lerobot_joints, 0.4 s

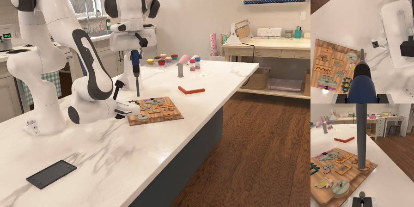R joints -20 17 9 146 87 79 -163, 479 -248 152, 21 97 -15, 98 -21 0, 2. L joints 20 37 48 75 -27 79 35, 489 -199 349, 1 -1 -100, -51 -86 0, 34. Camera 1167 -1151 567, -50 80 -35, 86 51 -6
{"right_j1.pos": -19.9, "right_j2.pos": 17.4, "right_j3.pos": 8.6, "right_j4.pos": 146.3, "right_j5.pos": 87.3, "right_j6.pos": 79.1, "right_j7.pos": -163.2, "right_grip.pos": 2, "left_j1.pos": 19.5, "left_j2.pos": 36.8, "left_j3.pos": 47.6, "left_j4.pos": 75.1, "left_j5.pos": -27.1, "left_j6.pos": 79.1, "left_j7.pos": 35.3, "left_grip.pos": 43}

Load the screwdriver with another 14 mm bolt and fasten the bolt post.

{"right_j1.pos": -18.5, "right_j2.pos": 16.0, "right_j3.pos": 10.6, "right_j4.pos": 149.1, "right_j5.pos": 95.9, "right_j6.pos": 76.5, "right_j7.pos": -165.0, "right_grip.pos": 0, "left_j1.pos": 19.6, "left_j2.pos": 36.8, "left_j3.pos": 47.6, "left_j4.pos": 74.9, "left_j5.pos": -27.1, "left_j6.pos": 79.3, "left_j7.pos": 35.3, "left_grip.pos": 31}
